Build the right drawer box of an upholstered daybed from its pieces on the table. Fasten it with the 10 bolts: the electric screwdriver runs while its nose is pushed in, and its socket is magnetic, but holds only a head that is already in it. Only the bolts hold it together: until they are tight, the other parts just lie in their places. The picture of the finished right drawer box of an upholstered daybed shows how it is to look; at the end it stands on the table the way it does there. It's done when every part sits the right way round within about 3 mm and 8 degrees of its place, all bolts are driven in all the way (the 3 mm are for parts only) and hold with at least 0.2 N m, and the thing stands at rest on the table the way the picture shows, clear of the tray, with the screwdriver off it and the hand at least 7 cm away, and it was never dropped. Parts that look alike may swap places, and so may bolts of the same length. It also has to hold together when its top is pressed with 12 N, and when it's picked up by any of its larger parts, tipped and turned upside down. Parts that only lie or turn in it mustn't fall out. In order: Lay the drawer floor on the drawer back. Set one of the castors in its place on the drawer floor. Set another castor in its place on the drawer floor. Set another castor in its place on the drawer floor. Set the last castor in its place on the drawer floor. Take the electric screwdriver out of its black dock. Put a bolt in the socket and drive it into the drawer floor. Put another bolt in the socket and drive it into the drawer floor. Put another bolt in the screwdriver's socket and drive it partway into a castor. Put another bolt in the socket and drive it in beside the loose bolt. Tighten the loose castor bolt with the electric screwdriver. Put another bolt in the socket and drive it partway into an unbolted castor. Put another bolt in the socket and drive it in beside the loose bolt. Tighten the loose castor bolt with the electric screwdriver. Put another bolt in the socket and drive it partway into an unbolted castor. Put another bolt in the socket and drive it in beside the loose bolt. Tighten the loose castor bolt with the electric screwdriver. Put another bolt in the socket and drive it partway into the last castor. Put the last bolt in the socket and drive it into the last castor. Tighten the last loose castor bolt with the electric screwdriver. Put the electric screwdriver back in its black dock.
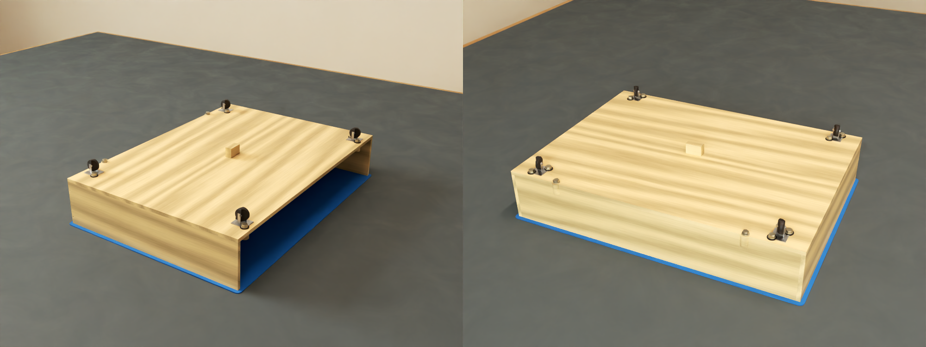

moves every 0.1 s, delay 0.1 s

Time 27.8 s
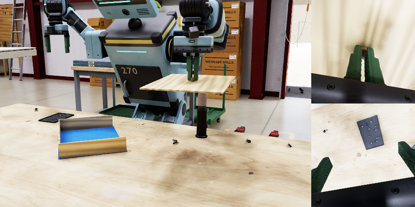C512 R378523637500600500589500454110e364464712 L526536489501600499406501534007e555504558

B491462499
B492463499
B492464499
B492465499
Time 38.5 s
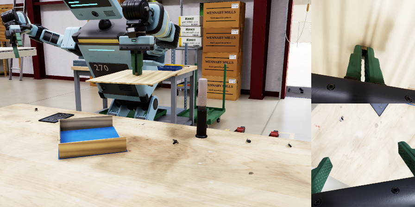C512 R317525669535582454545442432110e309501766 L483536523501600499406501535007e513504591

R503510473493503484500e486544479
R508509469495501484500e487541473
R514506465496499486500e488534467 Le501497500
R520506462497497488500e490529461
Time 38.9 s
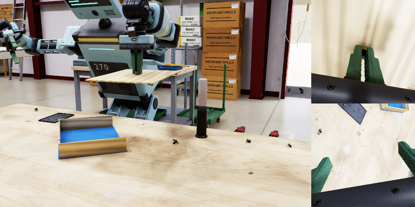C512 R320528656552566446526427437110e303521758 L483535523501600499406501535007e513503591

R524503458497496489500e491526455
R525500457497495493500e493517453
R527502459499494496500e496511452
R529500460499493499500e499505452
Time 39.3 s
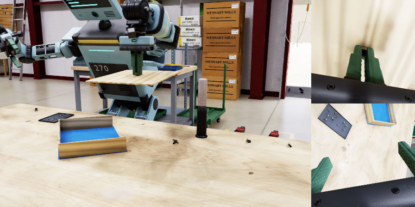C512 R330531638564557448521422440110e299532738 L483536523501600499406501535007e512504591

R531500461499493501500e501499453
R532500463500494503500e503495455
R532497467500494504500e505491457
R532497471500494505500e507488461
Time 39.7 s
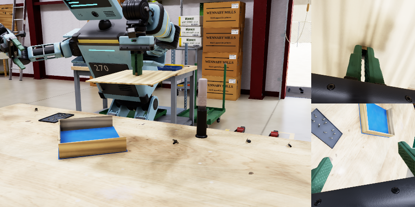C512 R344530621568558455529423443110e300532717 L483536523501600499406501535007e512504591

R530498474500495506500e508487465
R528497477500496506500e508485469
R525499481500497506500
R522498485500497506500e508487478
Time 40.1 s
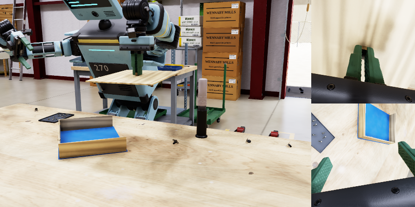C512 R357529610566565461540426445110e303526700 L483536523501600499406501535007e513504591

R518498488500497505500
R514498491500498504500e506489486
R510500493500499504500
R506499496
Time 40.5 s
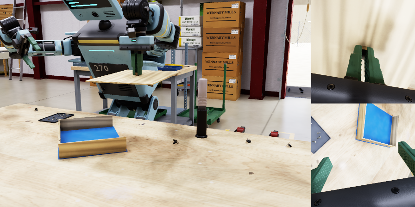C512 R365529605562569464547430447110e306521692 L483536523501600499406501535007e512504591

hold
R500500500
hold
hold
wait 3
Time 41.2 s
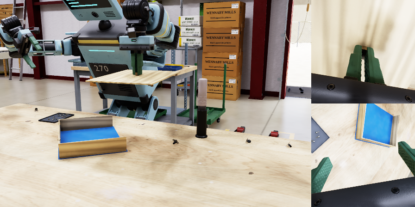C512 R366529604561570464548430447110e307520690 L483536523501600499406501535007e512504591

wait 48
R501500499 L498501501500499500500
R505500495 L494505503500497500500
R511500488 L488513506500494500500
R518501480 L481523510500490500500
R524501473e517494473 L474530513500486500500e507513500
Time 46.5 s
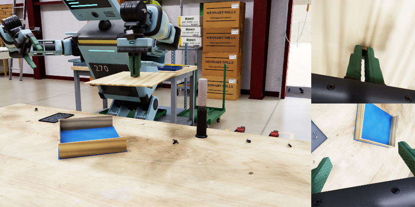C512 R368529602561570464548430447110e309520687 L480539524501600499405501530007e513506591

R528501468500499500500 L469533514500484501500
R529500465 L467534515500483501500
R530500464 L467535515500483500500
R530500466 L467535516501483500500
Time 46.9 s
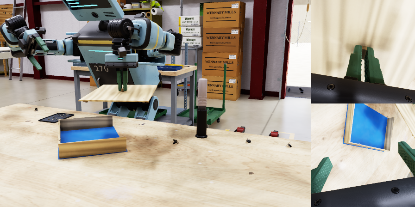C512 R380529588562570465549430447110e319518673 L468554530501600499400501506007e515513590

R527500470e529492475 L466534517501483501500
R521499475 L468534515500485501500
R514499483 L473536512500487500500
R508501490 L480534509500490500500
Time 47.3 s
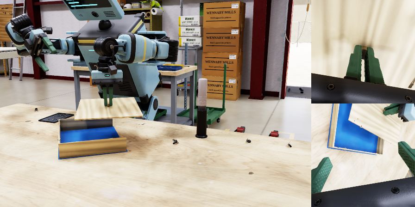C512 R392529574562570465549430447110e332515661 L453569537501600500402501481007e511520589

L489524504
R500499499 L497514502
hold
hold
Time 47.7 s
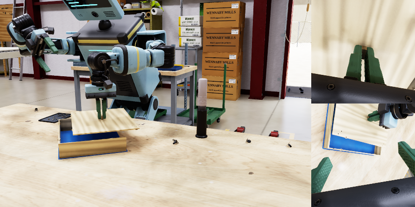C512 R394529572562570464549430447110e335515659 L447581540501600500404501472007e508525588

L500499499500499500500
hold
hold
hold
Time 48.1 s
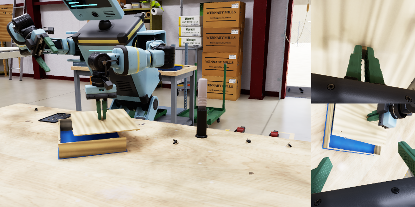C512 R394529572562570464549430447110e335515659 L448581540501600500404501471007e508526588

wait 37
L499500500
L495500499
L490501497
L485502496
L481504495e479498498
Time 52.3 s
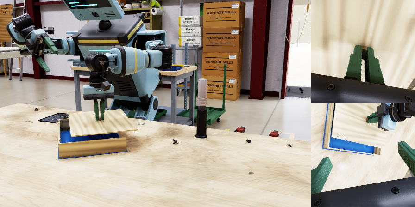C512 R394529572562570464549430447110e335515659 L445582539501600500404501471007e505526588

L480505494
L482505495
L489508497
L495508498
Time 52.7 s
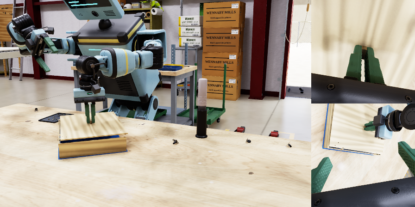C512 R393529572562570464549430447110e335514660 L437584537501600500404501471007e496526587

L498507499
L498504500
hold
hold
hold
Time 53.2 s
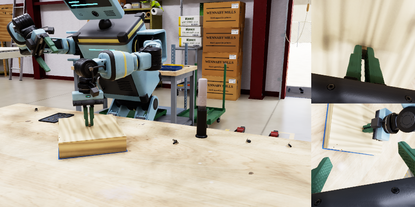C512 R394529572562570464549430447110e335514660 L436586536501600500404501471007e494527587

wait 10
L499500501
L499499501
hold
hold
L499500501
hold
hold
hold
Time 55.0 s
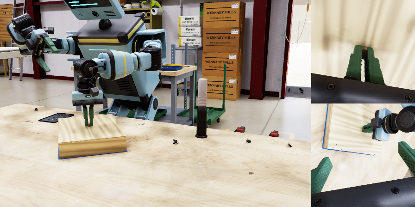C512 R394529572562570464549430447110e334514660 L435586536501600500404501471007e494527587

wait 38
L500501501500500500523
hold
hold
hold
L500500499
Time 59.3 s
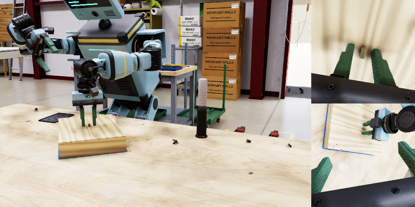C512 R393529572562570464549430447110e334514660 L435587537501600500404501471030e494527587

L500496500
L500491500
L500484500
L499479500
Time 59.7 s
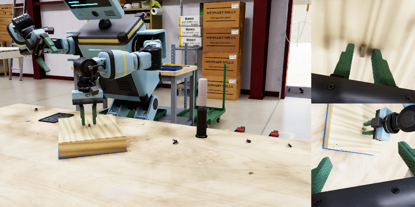C512 R394529572562570464549430447110e335514660 L435585537501600500404501471030e494527587

L499481500
L499487500
L500494500
hold
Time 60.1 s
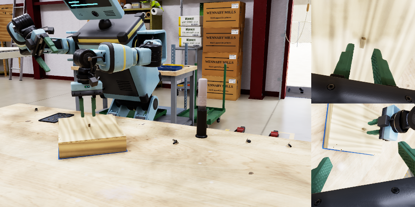C512 R394529572562570464549430447110e335514660 L435577537501600500404501471030e494523587

L500500500
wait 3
B500495500
B500487500
B500479500
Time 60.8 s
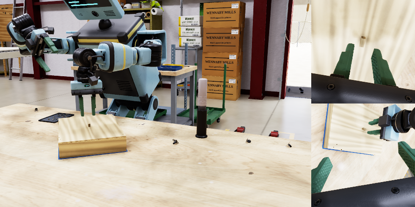C512 R393529572562570464549430447110e334514660 L435577537501600500404501471030e493523587

B500475500
R499500501 B500474500
B500478500
B500485500
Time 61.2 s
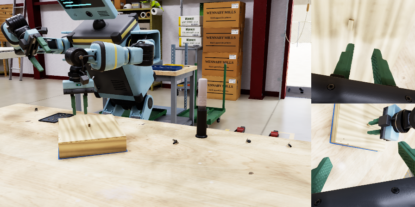C512 R384529577562570464549430447110e325514665 L425577542501600500404501471030e484523592

hold
hold
hold
hold
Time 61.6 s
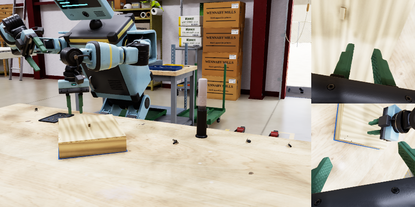C512 R380529579562570464549430447110e321514666 L422577544501600500404501471030e481523594

hold
hold
hold
hold
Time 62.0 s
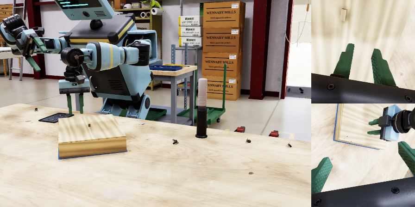C512 R381529578562570464549430447110e321514666 L422577543501600500404501471030e481523594

hold
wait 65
L500499500
L502494500
L506490499500502500491
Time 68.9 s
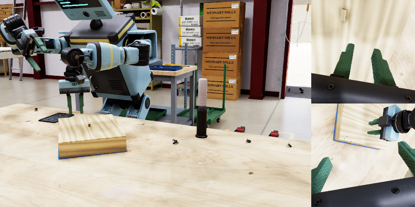C512 R381529578562570464549430447110e321514666 L422576543501600500404501471030e481523594

L519491496500505500500
L533495493500509500500
L542500491500512500500
L546504491500512500500
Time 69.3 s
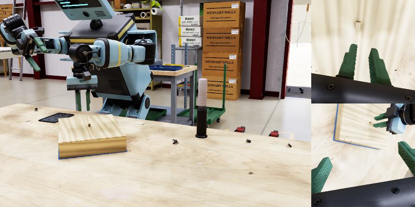C512 R381529578562570464549430447110e321514666 L433573541501600499402501481021e487522594

L547505492500512500500
L547505492500513500500e530499507
L546505492500513500500
L545505491500513500500
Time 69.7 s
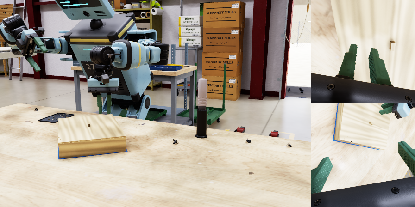C512 R381529578562570464549430447110e321514666 L453575537500600499400500501021e502523597

L546505491500513499500
L547503490500513499500
L547503490500513500500
L547504489500512500500
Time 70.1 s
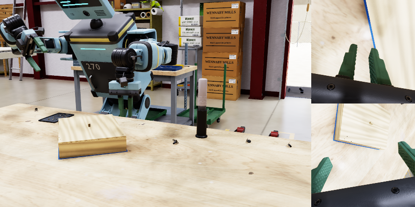C512 R381529578562570464549430447110e321514666 L474577533501600499402501521021e512523600

L547505489500512500500e512498505
L546505490500513500500
L546505490500513500500
L545507491500513500500
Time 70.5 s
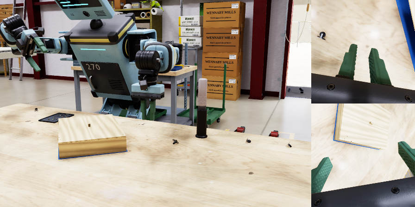C512 R381529578562570464549430447110e321514666 L495579528500600499408500539021e517523602

L542512492500512499500
L537516493499510499500
L526523494499507500500
L515527496500504500500
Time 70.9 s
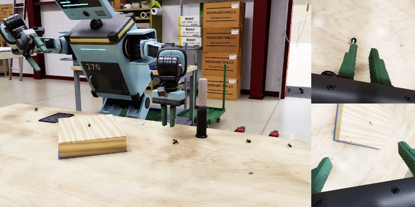C512 R381529578562570464549430447110e321514666 L512585525500600499416501554021e517525603

L506523498500502499500
L502515499
L500507500
hold
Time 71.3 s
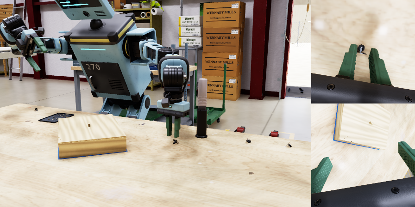C512 R381529578562570464549430447110e321514666 L515594524500600499417501556021e513529601

hold
hold
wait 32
L500502500
L501505500
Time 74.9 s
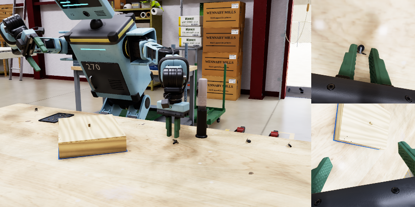C512 R381529578562570464549430447110e321514666 L515594524501600499417501556021e513530601

L501509500
L501512500
L501514500
L500512500
